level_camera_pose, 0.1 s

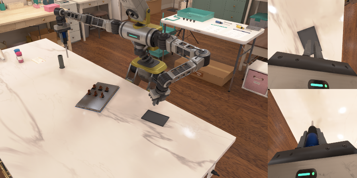R -532 643 1685, 2 100 -2, -71 0 -71, 31. L 127 810 1097, -16 94 31, 89 0 47, 11. Base. Camera 1683, 0 54 84, 100 0 0
R367661671502600498429500429031 L532703524484594531589500547011 B500500500

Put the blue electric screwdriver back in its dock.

R359659680502600498429500429000
